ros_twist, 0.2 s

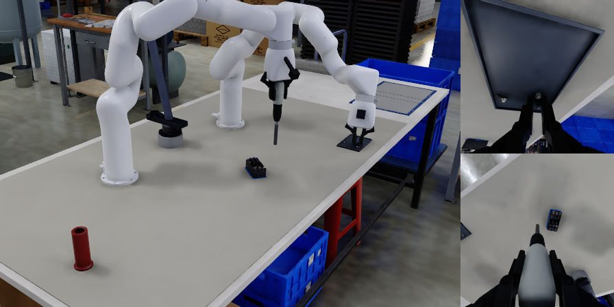R 445 59 290, 3 -1 -100, -48 -88 0, 36. L 609 440 32, 8 -34 -94, 97 23 0, 13. Camera 1234 -1352 788, -52 75 -41, 82 58 2

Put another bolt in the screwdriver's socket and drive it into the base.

right_twist: {linear: {x: 0.000, y: 0.000, z: 0.000}, angular: {x: 0.00, y: 0.00, z: 0.00}}
right_gripper: {position: 0.000}
left_twist: {linear: {x: 0.000, y: 0.000, z: -0.002}, angular: {x: 0.00, y: 0.00, z: 0.00}}
left_gripper: {position: 0.000}
